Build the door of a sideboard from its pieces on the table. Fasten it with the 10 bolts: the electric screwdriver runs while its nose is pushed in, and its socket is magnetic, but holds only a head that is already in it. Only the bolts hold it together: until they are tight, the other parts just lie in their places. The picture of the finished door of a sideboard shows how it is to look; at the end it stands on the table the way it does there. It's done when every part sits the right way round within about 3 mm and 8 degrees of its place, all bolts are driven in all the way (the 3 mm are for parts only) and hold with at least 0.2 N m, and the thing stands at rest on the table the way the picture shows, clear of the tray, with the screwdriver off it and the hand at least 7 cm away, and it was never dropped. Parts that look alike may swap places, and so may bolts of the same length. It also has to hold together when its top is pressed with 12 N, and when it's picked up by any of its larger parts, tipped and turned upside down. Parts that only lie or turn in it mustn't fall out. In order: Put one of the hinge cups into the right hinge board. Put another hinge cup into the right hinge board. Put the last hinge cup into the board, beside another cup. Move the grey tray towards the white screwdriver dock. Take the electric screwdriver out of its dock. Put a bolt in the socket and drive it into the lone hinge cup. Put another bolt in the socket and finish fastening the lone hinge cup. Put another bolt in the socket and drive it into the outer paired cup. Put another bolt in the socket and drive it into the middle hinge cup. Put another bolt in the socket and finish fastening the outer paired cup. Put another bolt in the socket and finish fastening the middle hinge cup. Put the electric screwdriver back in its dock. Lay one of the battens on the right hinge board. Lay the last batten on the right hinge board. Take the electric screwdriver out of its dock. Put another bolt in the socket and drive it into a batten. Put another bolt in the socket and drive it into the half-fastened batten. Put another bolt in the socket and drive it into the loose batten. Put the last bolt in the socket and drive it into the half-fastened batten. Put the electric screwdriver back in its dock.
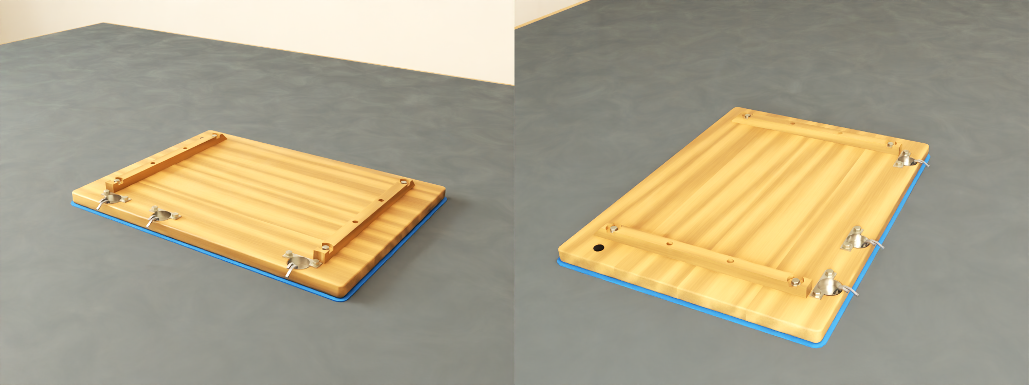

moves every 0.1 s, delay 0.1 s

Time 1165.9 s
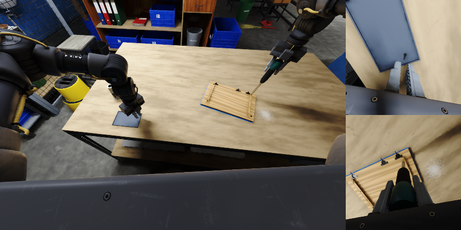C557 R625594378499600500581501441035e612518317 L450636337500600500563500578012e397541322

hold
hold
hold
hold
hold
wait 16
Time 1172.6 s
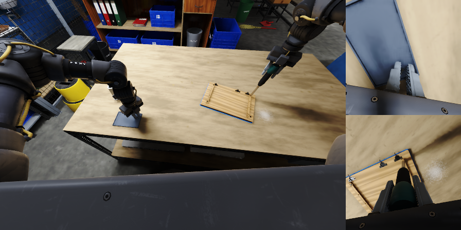C557 R625600378500600501581500441035e614521317 L446644341500600500562500578012e396546322

R499501500
R499502500
R499502500 L499502499
R500503500
R500504500
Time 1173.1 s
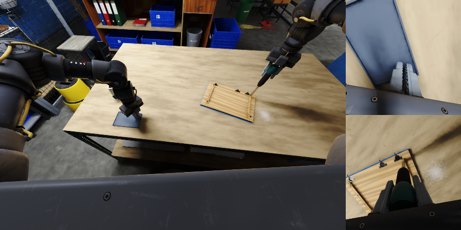C557 R625601378500600501581500441035e614522317 L446644341500600500562500578006e396546322

R500505500
R500506500
hold
hold
hold
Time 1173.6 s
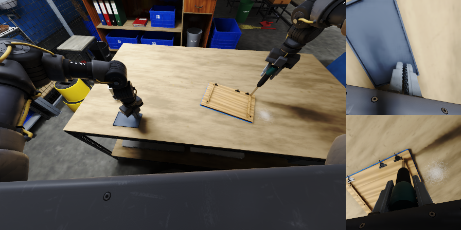C557 R625602378500600501581500441035e615522317 L447644341500600500562500578006e396546322

hold
hold
hold
hold
hold
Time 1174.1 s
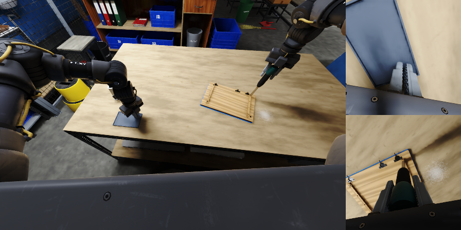C557 R625602378500600501581500441035e615522317 L447644341500600500562500578006e396546322

hold
hold
hold
L499500500
R500504500 L499497500
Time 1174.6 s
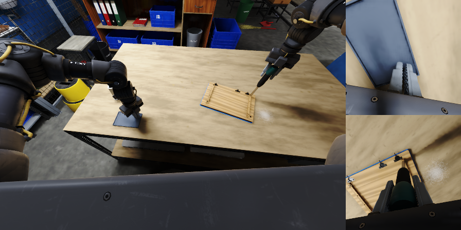C557 R625602378500600501581500441035e615522317 L447644341500600500562500578006e396546322

L496494501
R500504500 L494493501
R500504500 L493497501
L493503501
R500504500 L495506501
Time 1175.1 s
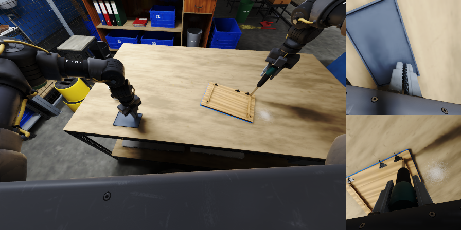C557 R625602378500600501581500441035e615522317 L444642341500600500562500578006e394545321

L498506501
R500505500
L501502500500500500515
L501501500500500500506
hold
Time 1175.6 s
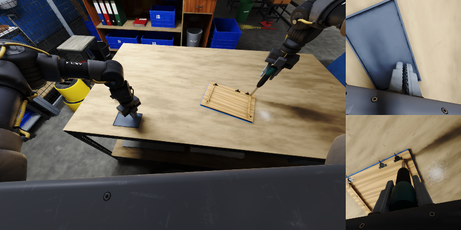C557 R625602378500600501581500441035e615522317 L443644341500600500562500578006e394546321

hold
hold
hold
hold
R500504500
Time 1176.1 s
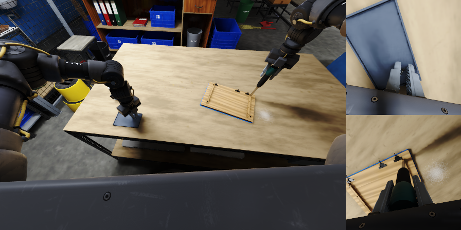C557 R625602378500600501581500441035e615522317 L443644341500600500562500578012e394546321

hold
L500498501
R500505500 L500495501500500500496
L503491498
L506489495
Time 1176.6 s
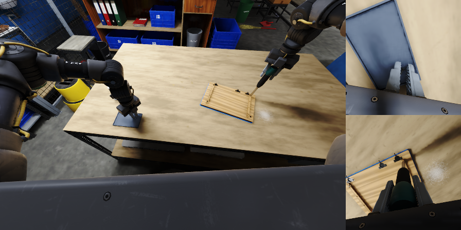C557 R625603378500600501581500441035e615523317 L443643341500600500562500578012e394545321

L509489493
L510491493
L507495495
hold
R500504500
